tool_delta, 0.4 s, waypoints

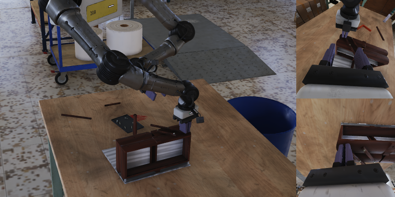R 175 995 1638, 0 100 1, -77 0 -63, 5. L 67 900 1765, 60 36 -71, -76 0 -65, 54. Base. Camera 1174, 1 46 89, 100 -2 0

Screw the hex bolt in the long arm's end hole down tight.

R500500501500501610495 L500499500 B500500500
